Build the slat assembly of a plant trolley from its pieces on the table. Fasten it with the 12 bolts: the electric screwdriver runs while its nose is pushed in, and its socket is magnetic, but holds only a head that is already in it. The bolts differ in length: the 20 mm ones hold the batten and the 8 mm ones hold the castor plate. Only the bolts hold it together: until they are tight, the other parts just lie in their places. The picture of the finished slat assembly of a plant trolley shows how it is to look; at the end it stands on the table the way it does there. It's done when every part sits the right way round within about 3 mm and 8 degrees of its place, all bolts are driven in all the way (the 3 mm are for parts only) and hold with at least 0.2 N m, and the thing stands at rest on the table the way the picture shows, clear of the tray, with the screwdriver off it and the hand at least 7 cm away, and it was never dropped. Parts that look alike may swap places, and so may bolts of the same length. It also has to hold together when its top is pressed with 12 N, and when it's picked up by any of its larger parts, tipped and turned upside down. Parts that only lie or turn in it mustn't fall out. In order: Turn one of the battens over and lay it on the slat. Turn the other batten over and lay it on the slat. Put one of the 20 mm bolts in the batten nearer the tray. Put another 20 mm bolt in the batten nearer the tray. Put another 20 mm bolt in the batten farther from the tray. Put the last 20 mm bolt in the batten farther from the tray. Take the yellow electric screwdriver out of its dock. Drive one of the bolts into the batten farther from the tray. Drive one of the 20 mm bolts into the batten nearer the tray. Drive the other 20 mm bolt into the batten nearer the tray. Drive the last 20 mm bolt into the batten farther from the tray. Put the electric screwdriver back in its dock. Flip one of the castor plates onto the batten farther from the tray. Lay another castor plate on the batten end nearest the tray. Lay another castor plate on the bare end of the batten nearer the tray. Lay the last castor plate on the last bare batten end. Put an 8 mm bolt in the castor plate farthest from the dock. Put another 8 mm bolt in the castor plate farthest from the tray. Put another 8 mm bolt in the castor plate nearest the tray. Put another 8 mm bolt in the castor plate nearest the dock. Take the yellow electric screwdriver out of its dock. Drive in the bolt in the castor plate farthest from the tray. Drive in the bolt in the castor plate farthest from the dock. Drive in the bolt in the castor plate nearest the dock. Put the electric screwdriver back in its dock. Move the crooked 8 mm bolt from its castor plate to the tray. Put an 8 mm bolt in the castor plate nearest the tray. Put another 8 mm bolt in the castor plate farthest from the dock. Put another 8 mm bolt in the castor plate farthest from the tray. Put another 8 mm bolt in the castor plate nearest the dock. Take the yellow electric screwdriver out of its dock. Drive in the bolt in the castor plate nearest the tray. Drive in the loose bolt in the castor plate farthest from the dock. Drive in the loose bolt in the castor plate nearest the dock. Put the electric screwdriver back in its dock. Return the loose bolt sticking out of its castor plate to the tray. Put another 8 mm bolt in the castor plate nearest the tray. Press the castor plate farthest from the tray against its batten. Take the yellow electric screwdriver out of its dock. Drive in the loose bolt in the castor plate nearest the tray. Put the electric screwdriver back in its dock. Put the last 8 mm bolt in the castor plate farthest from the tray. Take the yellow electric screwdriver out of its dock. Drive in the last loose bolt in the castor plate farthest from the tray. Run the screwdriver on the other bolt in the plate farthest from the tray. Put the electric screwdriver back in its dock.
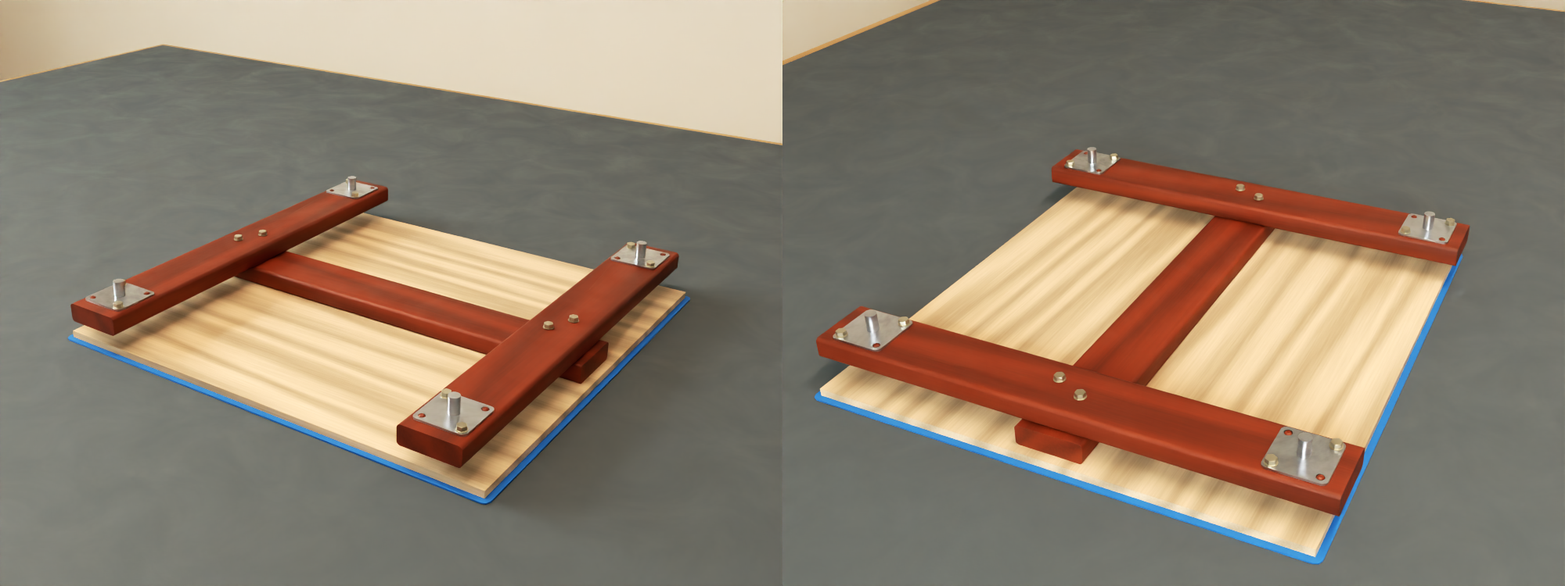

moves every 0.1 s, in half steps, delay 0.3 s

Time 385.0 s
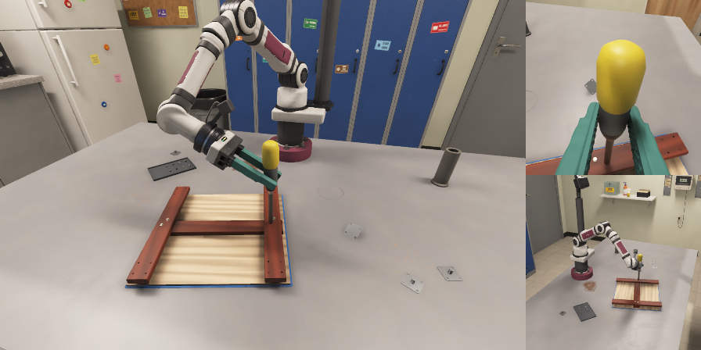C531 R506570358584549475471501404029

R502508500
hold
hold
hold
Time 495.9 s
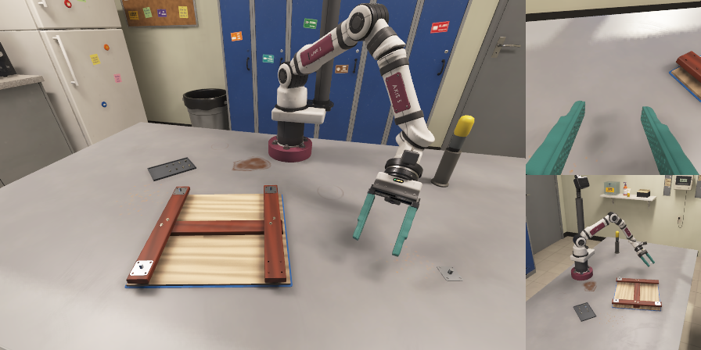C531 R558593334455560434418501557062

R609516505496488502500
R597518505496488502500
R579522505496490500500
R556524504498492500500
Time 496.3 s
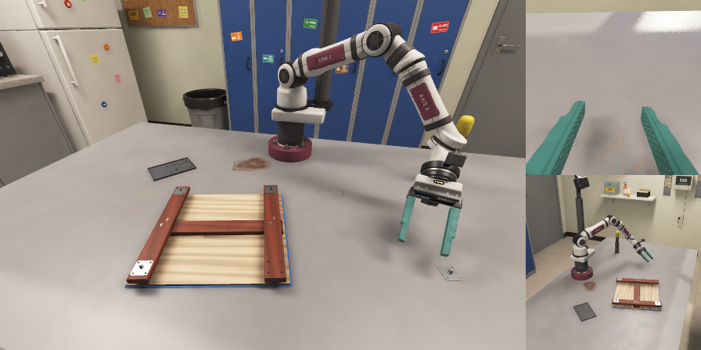C531 R582596335459557429413500550062

R536522502
R516516501
R506512500
R502506500
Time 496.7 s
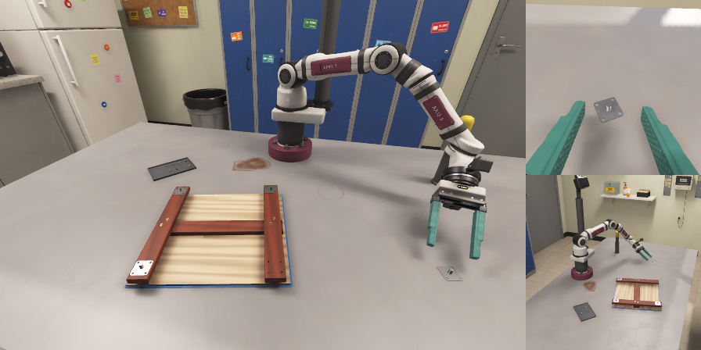C531 R594600336462555426411500546062

hold
hold
hold
hold
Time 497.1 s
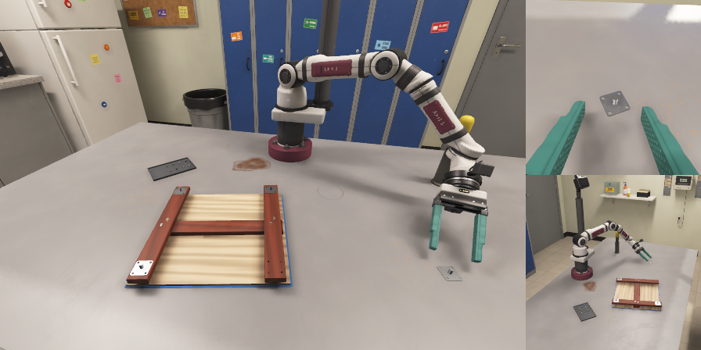C531 R596602336462555426411500545062

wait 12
R500500500500500500490
R498500500504498502500
R498502498512494501479
R494504496522488502500
R492504495530482504490
R491506493538472501500
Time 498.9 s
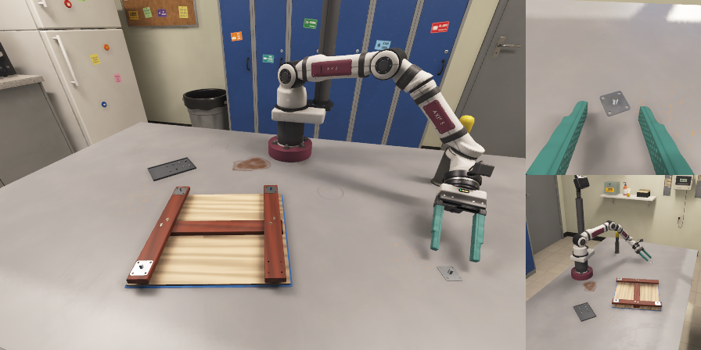C531 R596602336463556426411500545052

R491508493546462497491
R495504490541454491500
R499498488533450486500
R501496484521452485500
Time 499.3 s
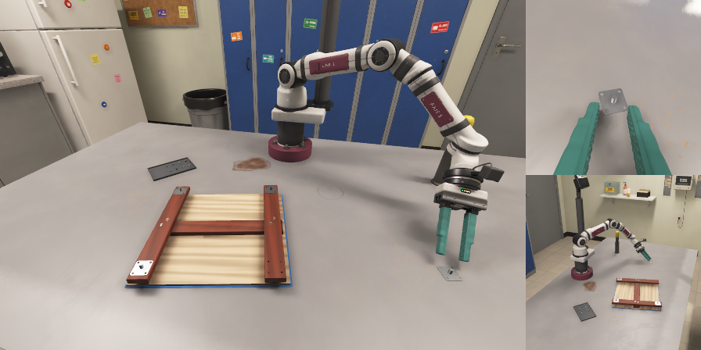C531 R594603335471570435405490531031

R499498482509456485500
R495502484501466490500
R493506486497478492500
R493512490500488494500
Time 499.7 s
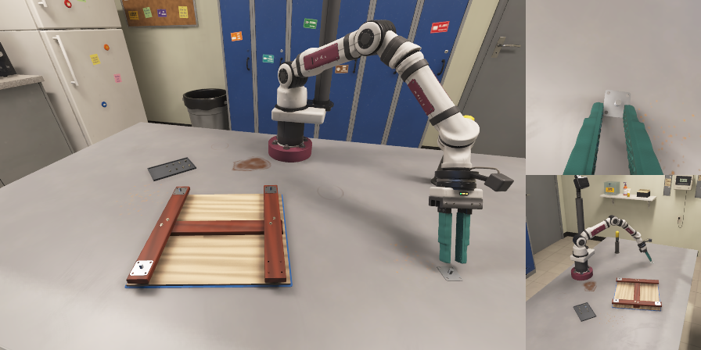C531 R594603332501586449401495491022

R498516496500494498500
R500514500
R500510502500498500478
hold
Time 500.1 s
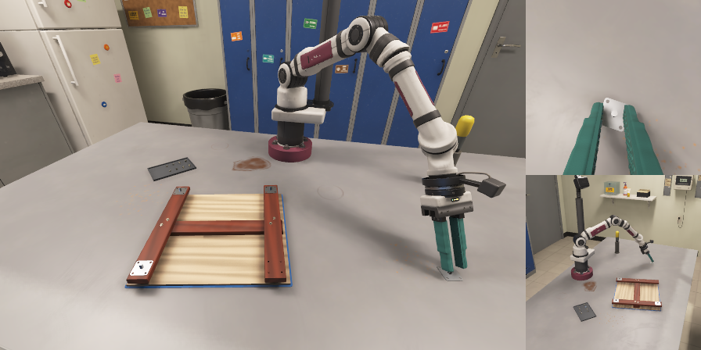C531 R592604329512585449403500476022

R500502500
hold
hold
hold
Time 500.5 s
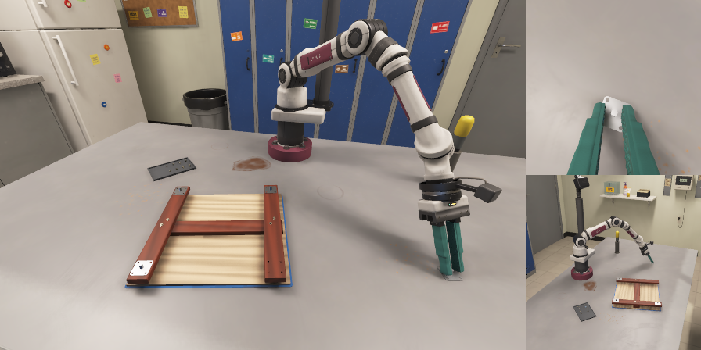C531 R592607329513585450403500475011

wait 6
R500496500
R502490498
R498480498500502500500
R494470498500504500500
R482462499500510500500
